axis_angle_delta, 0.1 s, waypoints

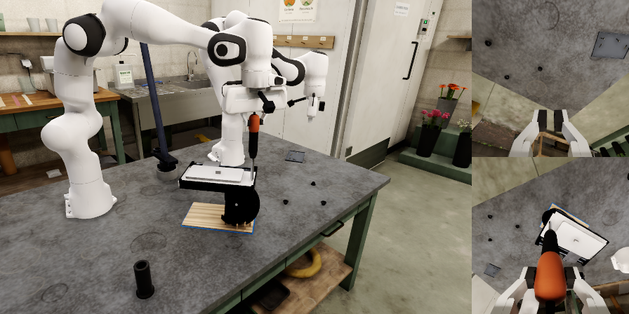R 539 43 399, 1 0 -100, -34 -94 -1, 34. L 434 501 300, 0 0 -100, -57 82 0, 9. Camera 1132 -550 649, -69 60 -41, 65 76 2

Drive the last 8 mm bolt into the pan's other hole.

right position: 0.0 0.0 -0.2; rotation: -0.91 0.41 0.07 0.1; gripper: 2.4
left position: 0.0 0.0 0.0; rotation: -0.94 0.18 -0.30 0.6; gripper: 0.9
